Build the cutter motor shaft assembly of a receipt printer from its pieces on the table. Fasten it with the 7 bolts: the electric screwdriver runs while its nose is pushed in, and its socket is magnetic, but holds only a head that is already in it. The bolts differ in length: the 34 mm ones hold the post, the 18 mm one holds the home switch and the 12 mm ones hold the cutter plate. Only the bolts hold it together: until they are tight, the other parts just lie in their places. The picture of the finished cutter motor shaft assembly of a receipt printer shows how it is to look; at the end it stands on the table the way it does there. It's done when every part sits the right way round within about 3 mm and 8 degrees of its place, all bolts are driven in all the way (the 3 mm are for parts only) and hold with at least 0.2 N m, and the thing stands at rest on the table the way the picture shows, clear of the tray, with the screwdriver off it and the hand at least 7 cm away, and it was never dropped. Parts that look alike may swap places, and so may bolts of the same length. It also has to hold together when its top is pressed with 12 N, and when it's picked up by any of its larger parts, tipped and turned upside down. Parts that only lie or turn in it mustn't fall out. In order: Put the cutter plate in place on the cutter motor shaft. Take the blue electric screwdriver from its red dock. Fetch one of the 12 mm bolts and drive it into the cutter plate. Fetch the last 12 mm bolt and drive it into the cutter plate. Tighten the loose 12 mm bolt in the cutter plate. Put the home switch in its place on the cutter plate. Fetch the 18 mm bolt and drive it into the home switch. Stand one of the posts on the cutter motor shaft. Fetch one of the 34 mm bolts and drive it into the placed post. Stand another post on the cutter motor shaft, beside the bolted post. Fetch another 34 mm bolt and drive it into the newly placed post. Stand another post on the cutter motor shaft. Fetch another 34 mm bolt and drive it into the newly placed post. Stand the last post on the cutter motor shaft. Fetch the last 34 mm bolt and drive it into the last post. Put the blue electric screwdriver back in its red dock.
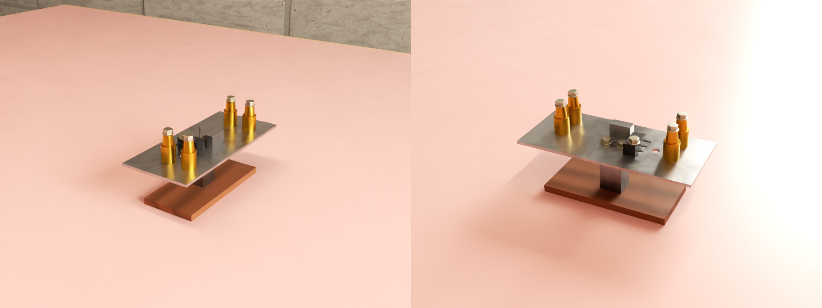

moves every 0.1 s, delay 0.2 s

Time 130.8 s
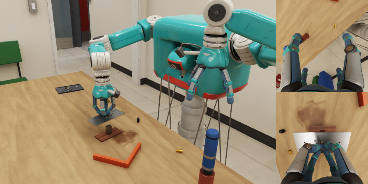C522 R464615475503600498400503504007t500491622i509500622m500512623r489500623e454563548 L547566414500600500446500584126t500573623i573500623m500427623r427500623e611538392

R501500500t499522484i471501477m497469476r533501473
Rt499522484i471501477m497469476r533501473
Rt499522484i471501477m497469476r533501473
R501499500t499522484i471501477m497469476r533501473
Rt499522484i471501477m497469476r533501473
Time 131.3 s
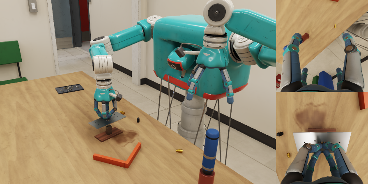C522 R465618474503600498400503503007t500491622i509500622m500511623r489500623e455564546 L547566414500600500446500584126t500573623i573500623m500427623r427500623e611538392

Rt499522484i471501477m497469476r533501473
R501498501t499522484i471501477m497469476r533501473
Rt499522484i471501477m497469476r533501473
Rt499522484i471501477m497469476r533501473
Rt499522484i471501477m497469476r533501473
Rt499522484i471501477m497469476r533501473
Rt499522484i471501477m497469476r533501473
Rt499522484i471501477m497469476r533501473
Rt499522484i471501477m497469476r533501473
Rt499522484i471501477m497469476r533501473
Rt499522484i471501477m497469476r533501473
Rt499522484i471501477m497469476r533501473
Rt499522484i471501477m497469476r533501473
Rt499522484i471501477m497469476r533501473
Rt499522484i471501477m497469476r533501473
Rt499522484i471501477m497469476r533501473
Rt499522484i471501477m497469476r533501473
Rt499522484i471501477m497469476r533501473
Rt499522484i471501477m497469476r533501473
Rt499522484i471501477m497469476r533501473
Rt499522484i471501477m497469476r533501473
Rt499522484i471501477m497469476r533501473
Rt499522484i471501477m496469476r533501473
Rt499522484i471501477m496469476r533501473
Rt499522484i471501477m496469476r533501473
Rt499522484i471501477m496469476r533501473
Rt499522484i471501477m496469476r533501473
Rt499522484i471501477m496469476r533501473
Rt499522484i471501477m496469476r533501473
Rt499522484i471501477m496469476r533501473
Rt499522484i471501477m496469476r533501473
Rt499522485i471501478m496469476r533501473
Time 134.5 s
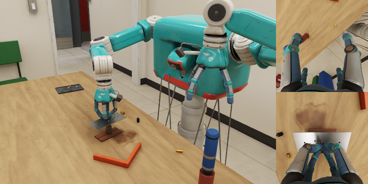C522 R465618474503600498400503503007t500491622i509500622m500511623r489500623e455564546 L547566414500600500446500584126t500573623i573500623m500427623r427500623e611538392

Rt499522485i471501478m496469476r533501473
Rt499522484i471501477m496469476r533501473
Rt499522484i471501477m496469476r533501473
Rt499522484i471501477m496469476r533501473
Rt499522484i471501477m496469476r533501473
Rt499522484i471501477m496469476r533501473
Rt499522484i471501478m496469476r533501473
Rt499522484i471501478m496469476r533501473
Rt499522484i471501478m496469476r533501473
Rt499522484i471501477m496469476r533501473
Rt499522484i471501477m496469476r533501473
Rt499522484i471501477m496469476r533501473
Rt499522484i471501478m496469476r533501473
Rt499522484i471501478m496469476r533501473
Rt499522484i471501478m496469476r533501473
Rt499522484i472501478m496469476r533501473
Rt499522484i472501477m496469476r533501473
Rt499522484i472501477m496469476r533501473
Rt499522484i472501478m496469476r533501473
Rt499522484i472501478m496469476r533501473
Rt499522484i472501478m496469476r533501473
Rt499522484i472501478m496469476r533501473
R501499500t499522484i472501478m496469476r533501473
R500500500t499522484i472501478m496469476r533501473
R500501500t499522484i472501478m496469476r533501473
Rt499522484i472501478m496469476r533501473
R501500501t499522484i472501478m496469476r533501473
Rt499522484i472501478m496469476r533501473
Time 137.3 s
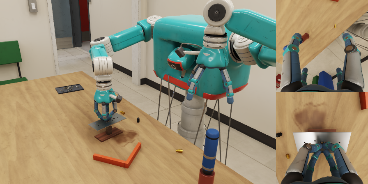C522 R465619473503600498400503503007t500491623i509500622m500511623r489500623e455565546 L547566414500600500446500584126t500573623i573500623m500427623r427500623e611538392

R500500500t499522484i472501478m496469476r533501473
R500499500t499522484i472501478m496469476r533501473
R501500501t499522484i472501478m496469476r533501473
R501501501t499522484i472501478m496469476r533501473
R501501500t499522484i472501478m496469476r533501473
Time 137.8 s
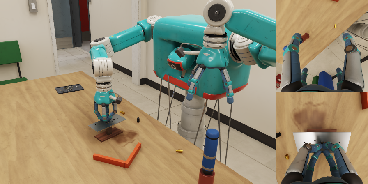C522 R465620473503600498400503503007t500491623i509500622m500511623r489500623e456565546 L547566414500600500446500584126t500573623i573500623m500427623r427500623e611538392

R501501499t498522484i472501478m496469476r533501473
R501501500t498522484i472501478m496469476r533501473
R501501501t498522484i472501478m496469476r533501473
Rt498522484i472501478m496469476r533501473
R501499501t498522484i472501478m496469476r533501473
